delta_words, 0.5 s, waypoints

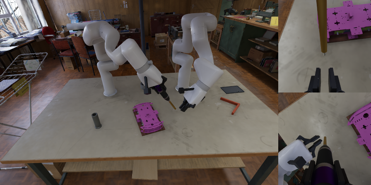R 77 414 645, 51 86 8, -81 45 38, 31. L 224 570 667, -58 81 -10, -14 2 99, 13. Camera 724, -4 55 83, 100 8 0

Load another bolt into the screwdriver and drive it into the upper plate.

R left 5 down 4 away 18 tipnear 1 tipleft 5 close 31 L left 3 down 1 tipaway 0
